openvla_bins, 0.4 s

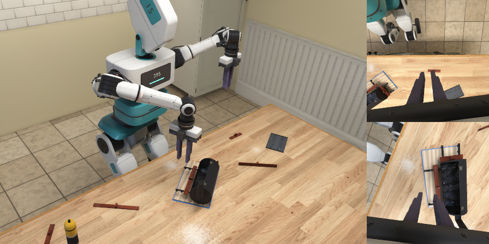R 0 154 1471, -6 83 55, 87 31 -39, 31. L 223 -190 1756, -6 83 55, 66 -38 65, 18. Base. Camera 1094, 6 -83 -55

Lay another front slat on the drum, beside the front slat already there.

67 147 94 127 154 145 61 128 128 128 128 128 128 35 128 128 128
